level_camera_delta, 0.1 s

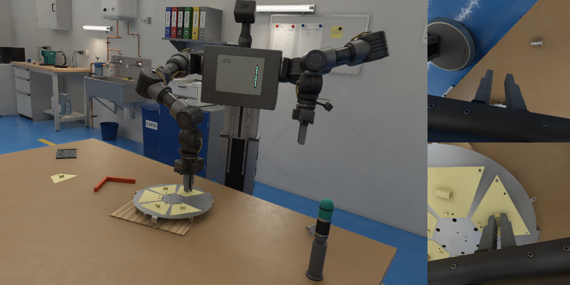R -61 539 1261, 1 100 0, 77 -1 64, 7. L 349 307 1237, -1 100 -1, -10 -2 -99, 22. Base. Camera 1353, 2 26 96, 100 -7 0

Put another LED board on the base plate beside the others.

R500502501500500501514 L500500500 B500500500
